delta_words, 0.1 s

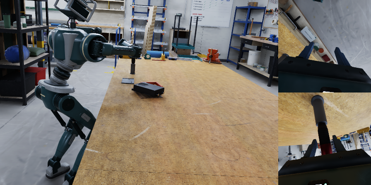R -27 360 2185, 44 62 65, -83 0 56, 52. L -342 369 2205, 0 100 0, -72 0 69, 70. Base. Camera 511, 2 30 95, 100 -6 0

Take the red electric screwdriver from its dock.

R right 4 down 6 away 6 tipaway 0 B500500500
